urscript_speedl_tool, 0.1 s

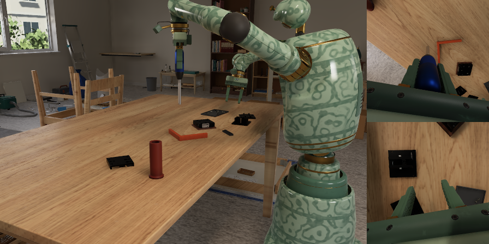R 259 326 1725, -21 93 -32, -96 -13 25, 53. L -16 108 1290, -1 100 -1, -6 1 100, 34. Base. Camera 427, 0 25 97, 100 0 0

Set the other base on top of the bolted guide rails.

speedl(in_tool([-0.122, -0.170, -0.058, 0.37, -0.70, -0.31]), a=5) # right
rq_move(119) # right
speedl(in_tool([0.000, 0.000, 0.000, 0.00, 0.00, 0.00]), a=5) # left
rq_move(255) # left
set_base([0.000, 0.000, 0.00])
